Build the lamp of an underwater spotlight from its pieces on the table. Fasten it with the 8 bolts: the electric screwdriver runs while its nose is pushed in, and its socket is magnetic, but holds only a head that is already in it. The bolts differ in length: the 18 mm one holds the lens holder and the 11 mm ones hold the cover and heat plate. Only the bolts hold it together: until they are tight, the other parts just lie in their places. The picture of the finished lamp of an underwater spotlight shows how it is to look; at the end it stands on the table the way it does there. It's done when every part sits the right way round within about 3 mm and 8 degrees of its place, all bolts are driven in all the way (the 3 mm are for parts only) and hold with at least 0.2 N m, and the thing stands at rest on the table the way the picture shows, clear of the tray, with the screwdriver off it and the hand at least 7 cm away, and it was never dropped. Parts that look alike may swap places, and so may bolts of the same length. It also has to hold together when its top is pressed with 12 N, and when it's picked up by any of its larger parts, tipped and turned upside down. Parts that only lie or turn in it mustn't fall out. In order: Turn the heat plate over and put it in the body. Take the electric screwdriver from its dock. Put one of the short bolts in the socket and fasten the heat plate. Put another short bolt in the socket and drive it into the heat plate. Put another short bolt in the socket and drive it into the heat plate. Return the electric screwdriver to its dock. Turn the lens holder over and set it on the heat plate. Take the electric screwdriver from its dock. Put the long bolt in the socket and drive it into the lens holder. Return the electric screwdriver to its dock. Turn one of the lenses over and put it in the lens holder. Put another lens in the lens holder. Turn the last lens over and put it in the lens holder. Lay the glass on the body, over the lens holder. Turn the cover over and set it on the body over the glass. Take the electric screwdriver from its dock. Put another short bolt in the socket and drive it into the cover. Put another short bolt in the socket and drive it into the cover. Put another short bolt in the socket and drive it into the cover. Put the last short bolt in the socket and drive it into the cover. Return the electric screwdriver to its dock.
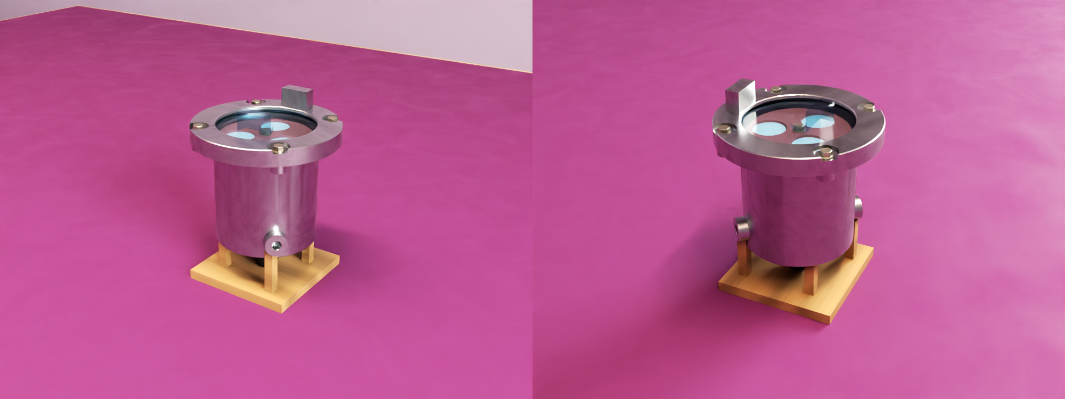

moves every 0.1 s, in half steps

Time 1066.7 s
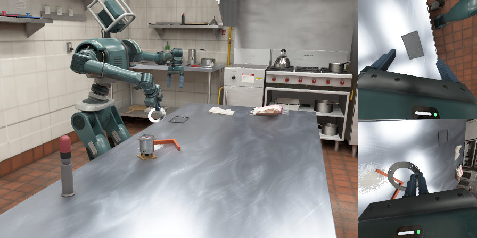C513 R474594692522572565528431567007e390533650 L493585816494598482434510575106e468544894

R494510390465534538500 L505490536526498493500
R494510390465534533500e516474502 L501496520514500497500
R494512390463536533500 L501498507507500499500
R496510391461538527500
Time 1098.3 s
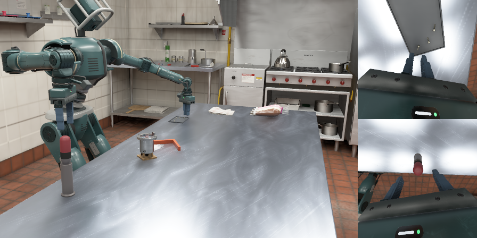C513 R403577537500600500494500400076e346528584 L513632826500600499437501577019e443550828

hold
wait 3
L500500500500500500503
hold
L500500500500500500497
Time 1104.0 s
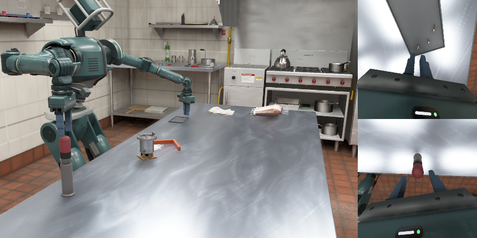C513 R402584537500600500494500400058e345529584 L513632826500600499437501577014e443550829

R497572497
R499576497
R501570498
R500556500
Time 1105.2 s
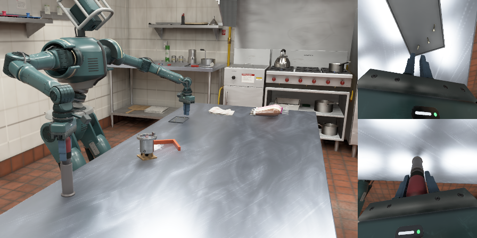C513 R402605537500600500494500400036e347531583 L513632826500600499437501577014e443550829

R500500500500500500464
hold
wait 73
R500492500
R500476500
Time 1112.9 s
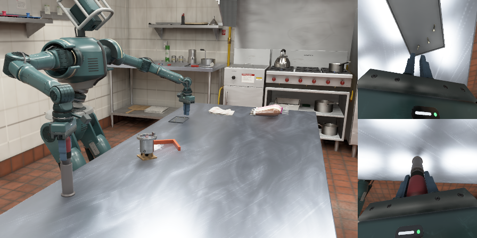C513 R402604537500600500494500400036e347531583 L513632826500600499437501577014e443550829

R500450500
R500418500
R498398499
R500392500
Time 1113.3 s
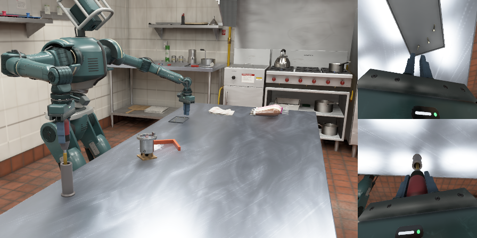C513 R402587537500600500494500400036e344530584 L513632826500600499437501577014e443550829

R502398501500498500500
R506410507500494500500
R512432520500478500500
R523466539500444500500
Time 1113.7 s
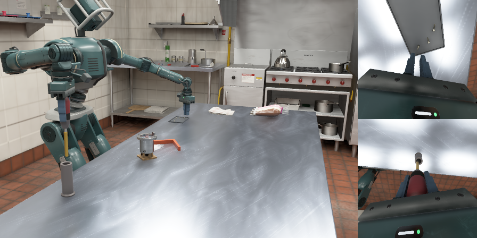C513 R403570539500600500506500400036e345528584 L513632826500600499437501577014e443550829

R533490556500416500500
R538502567500402500500
R542502573500396500500
R544502574500394500500
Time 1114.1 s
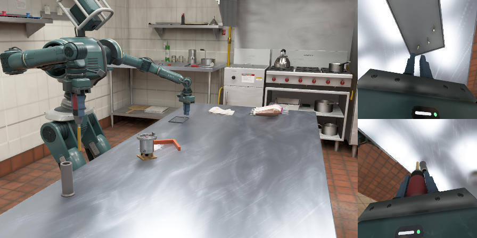C513 R412571553500600500570500429036e345528584 L513632826500600499437501577014e443550829

R544500574500394500500e510488497
R542500573500394500500
R539500574500394500500
R538502573500394500500
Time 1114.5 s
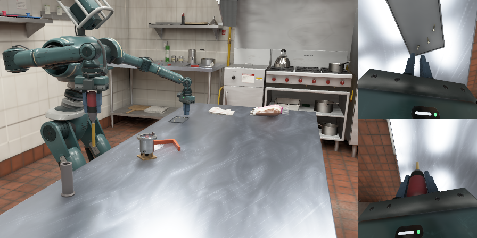C513 R419571567500600499599500489036e347526584 L513632826500600499437501577014e443549828

R540500572500394500500e524488499
R541502575502394501500 L500500500
R541500575502396501500
R542502573500394500500e537482500
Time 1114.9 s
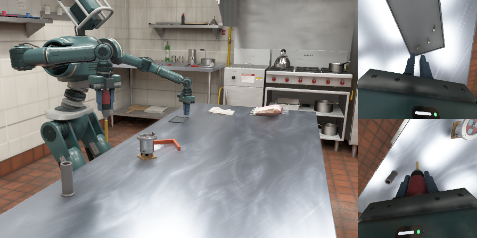C513 R429572584499600500573501569036e354524583 L513632826500600499437501577014e443549828

R541498570501394498500
R539498569501394498500
R540500572500394500500
R540504572500396500500e552482504
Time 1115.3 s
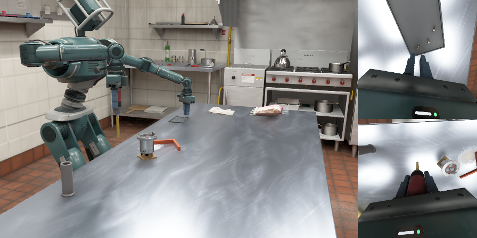C513 R437572597500600499514501599036e363521583 L513632826500600499437501577014e443550829

R544502574500394500500
R542500573500394500500
R544500574502394501500
R543498571502394501500e562486516
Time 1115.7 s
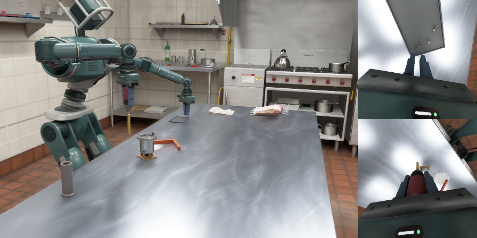C513 R447573614499600500433500574036e376518585 L513632826500600499437501577014e443550828

R541500570500394500500
R540500572501394498500
R539502574501394498500e563494525
R541504575500394500500
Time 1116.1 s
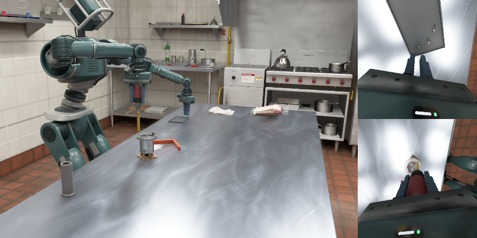C513 R456574630500600499400500507036e390516590 L513632826500600499437501577014e443550829

R541502575500394500500
R539500574500394500500
R539498569500394500500e561498537
R538500567500398500500
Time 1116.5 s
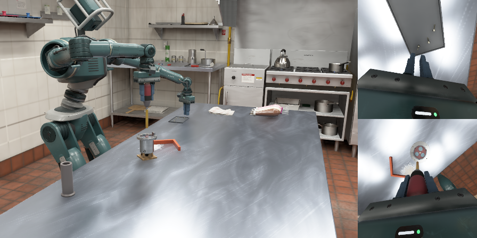C513 R464574645500600499424499435036e403516597 L513632826500600499437501577014e443550829

R536508562502408501500
R523522544500438500500
R514532525501464498500
R505532509
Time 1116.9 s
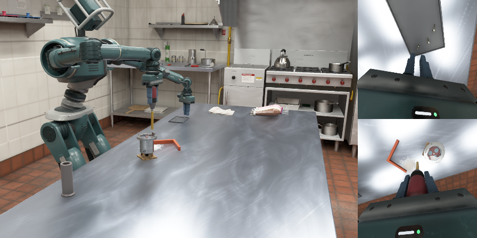C513 R468579653500600499456499410036e412519603 L513632826500600499437501577014e443550829

R501526503
R500512500500500500500
hold
hold
hold
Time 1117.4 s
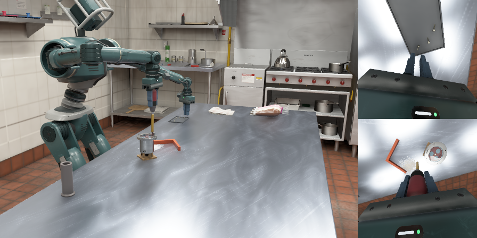C513 R468582653500600499456499410036e412521603 L513632826500600499437501577014e443550829

hold
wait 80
L500500500503500497503
L501502498509500488500
L499504497516500483496
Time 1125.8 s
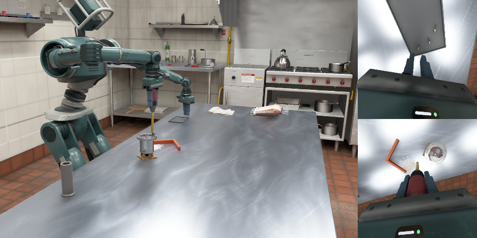C513 R469582653500600499456499410036e412521603 L513633825505600503437501577017e442549830

L497504497516498481500
L497504497516498481496
L497504497516500481500
L495504496517500479500
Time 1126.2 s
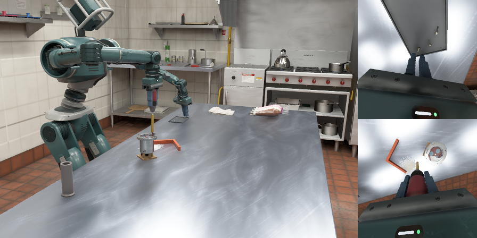C513 R469582653500600499456499410036e412521603 L513634825519597516436500577010e438546833

L494502498515500478500
L494502498514500480500
L497502497516500481500
L498502495516500481503
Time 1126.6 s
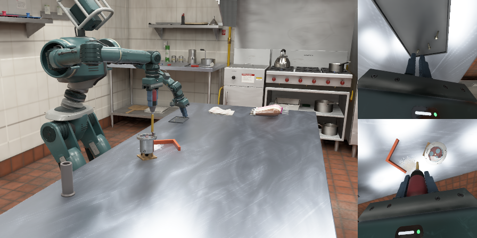C513 R468582653500600499456499410036e412521603 L512634824533591527436500577010e435544835

L500502496514500482500
L498504499508500490496
L500506500
L500508500
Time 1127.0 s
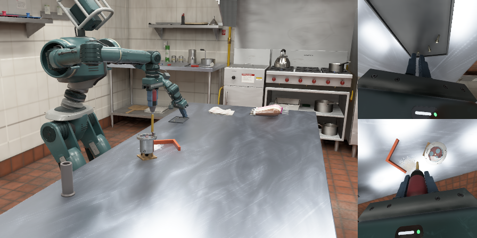C513 R468582653500600499456499410036e412521603 L512635824538587532436500577009e435545835

L500508500
L500506500
hold
L500502500
L500504500
L500500500
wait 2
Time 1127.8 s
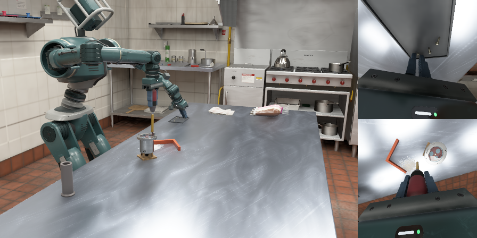C513 R468582653500600499456499410036e412521603 L512636824538587532436500577009e435546835

hold
hold
hold
L500500500500500500497
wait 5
L500500500500500500497
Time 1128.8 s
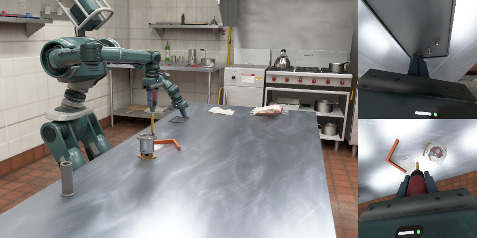C513 R468582653500600499456499410036e412521603 L512636824538587532436500577003e435546835

hold
hold
L500500500500500500505
hold
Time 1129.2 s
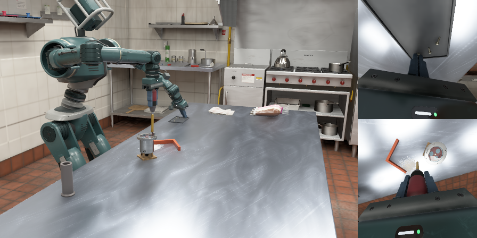C513 R468582653500600499456499410036e412521603 L512636824538587532436500577002e435546835

hold
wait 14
L500498500
L500494500
L498490499
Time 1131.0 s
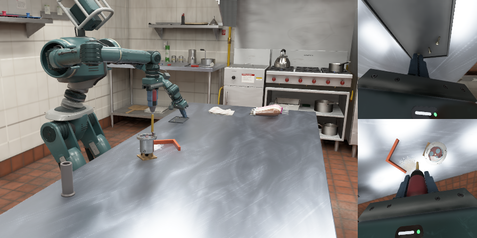C513 R469582653500600499456499410036e412521603 L512636824538587532436500577002e435546835

L499490497
L499492493
L497496490
L497502490
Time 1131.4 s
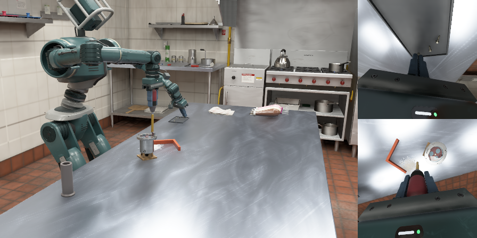C513 R469582653500600499456499410036e412521603 L511634823538587532436500577002e434545835

L497506492
L497508497
L498508499
L500508500
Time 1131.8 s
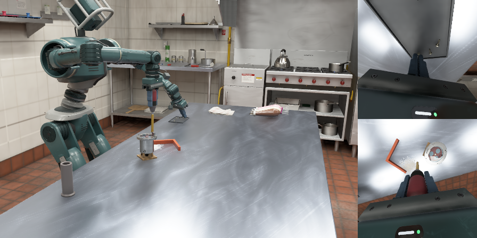C513 R468582653500600499456499410036e412521603 L511635822538587532436500577002e435546835

L500506500
L499504502
L499504502
hold
L500500500
hold
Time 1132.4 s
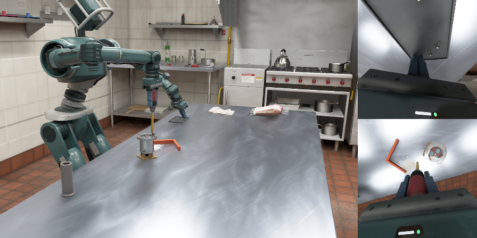C513 R469582653500600499456499410036e412521603 L511636822538587532436500577002e435546835

hold
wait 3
L500500500500500500514
L500500500500500500507
hold
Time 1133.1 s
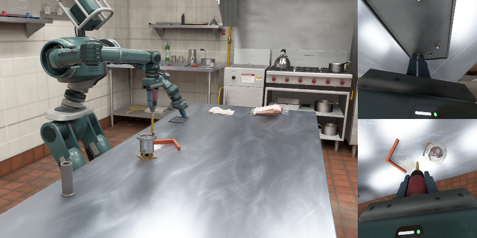C513 R468582653500600499456499410036e412521603 L511636822538587532436500577008e435546835

hold
hold
L497502501493500508500
L497502501484498519500
L498502499479498526500
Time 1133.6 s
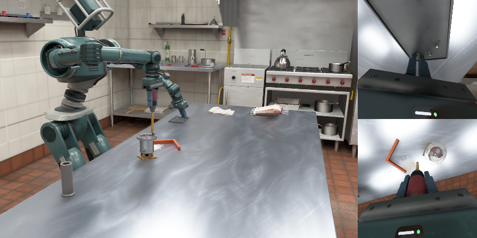C513 R468582653500600499456499410036e412521603 L511636822532591527435500576008e435546835

L501502498476500527500
L500502500476500527500
L501502498476500527500
L499504497476500527500
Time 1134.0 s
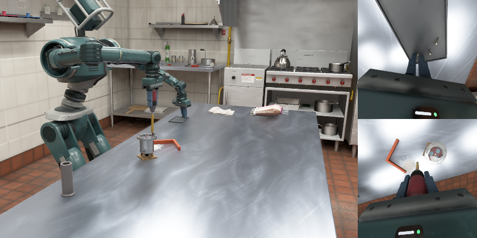C513 R468582653500600499456499410036e412521603 L511637821513599511435500576008e438548832

L499506497476500527497
L498504499484502519500
hold
L500502500500500500497
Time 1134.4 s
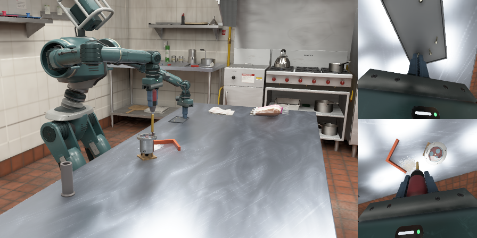C513 R469582653500600499456499410036e412521603 L511637821500600498436501577002e442551829

hold
hold
L499502502500500500505
hold
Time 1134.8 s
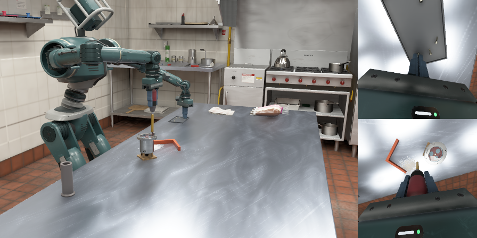C513 R468582653500600499456499410036e412521603 L511637821500600499436501577002e442551829

hold
hold
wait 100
L500492500
L500474500
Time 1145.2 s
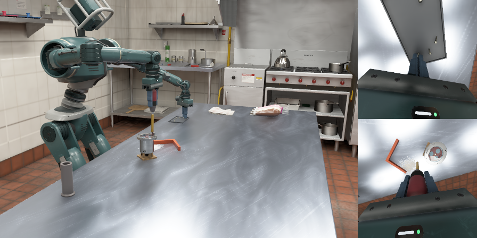C513 R469582653500600499456499410036e412521603 L510636821500600499436501576002e442551829

L498454495
L495438481496498500500
L489444457490496503500
L480466425481492505500
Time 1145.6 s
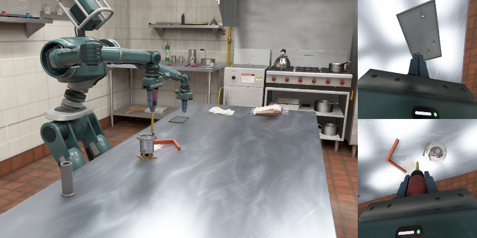C513 R468582653500600499456499410036e412521603 L509625815499600494434504575002e439546832

L473486401473488509500
L467496390470486510500
L468498386470486510500
L472498387471486508500
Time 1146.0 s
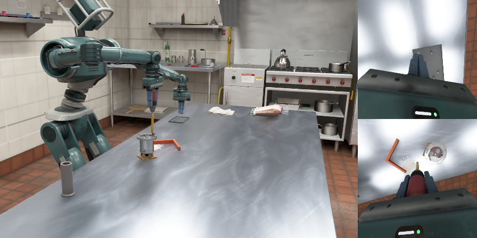C513 R468582653500600499456499410036e412521603 L502623792495596474426514566002e439546833

L474498388470486510500
L473500390470486512500
L472500392471488512500
L468498390471488512500
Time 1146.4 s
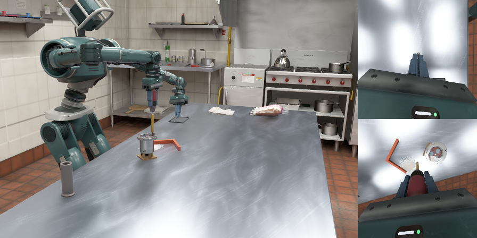C513 R469582653500600499456499410036e412521603 L497623769490588454419520555002e440550831

L470494391471488512500
L470494391471488512500e511522483
L471496394473490513500
L470498391473490515500
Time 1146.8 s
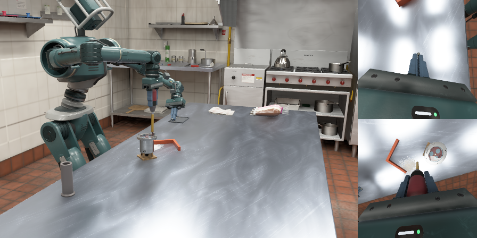C513 R469582653500600499456499410036e412520603 L491622746487576437413522544002e442555827

L470498391473490515500
L470494391473490515500
L470490391473490515500
L472490392473490515500
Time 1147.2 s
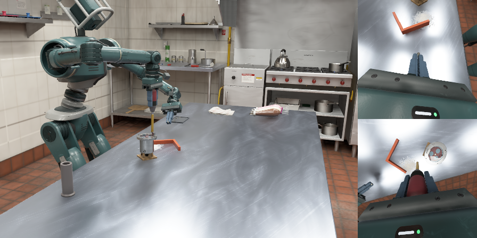C513 R468582653500600499456499410036e412520603 L485620723484560422408519533002e444564820

L471494394474492517500
L469494395474492517500e508548454
L466494396474492517500
L466494396474494517500
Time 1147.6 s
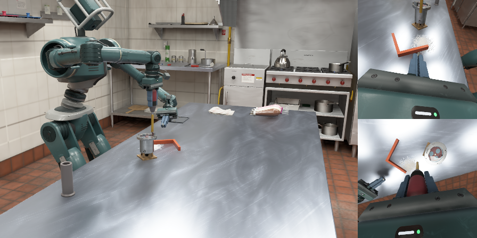C513 R468582653500600499456499410036e412520603 L478619701482542411404512525002e446575810

L469492395474494517500
L471490394474494517500
L473490396474496517500
L475490400474496517500
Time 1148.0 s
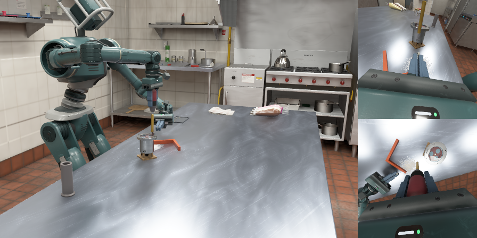C513 R469582653500600499456499410036e412520603 L472617679481522404402504521002e444587796

L477496407479498515500
L482502422486498509500
L486508432493498506500
L487512435
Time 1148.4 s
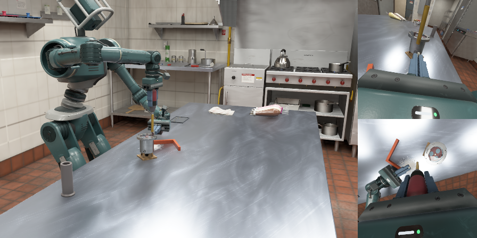C513 R469582653500600499456499410036e412520603 L469618662481511403402499519002e441594780

L489512442500500500500
L491508458
L493506474
hold
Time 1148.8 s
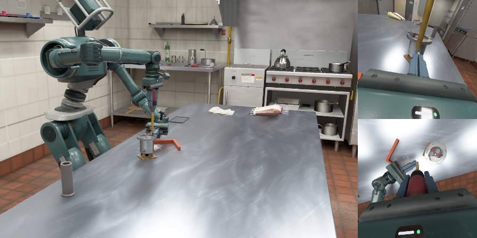C513 R469582653500600499456499410036e412520603 L467619654481511403402499519002e441595771

hold
hold
L500500500
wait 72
R499500504
R496500505
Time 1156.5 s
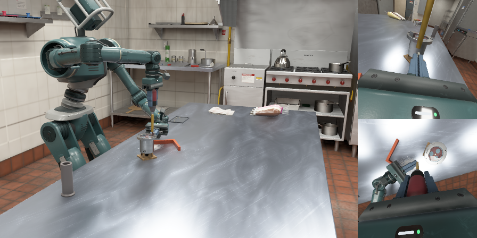C513 R468582653500600499456499410036e412520603 L467619654481512403402499519002e441595771

R495504507
R496508505
R499510504 L500498500
R499506502
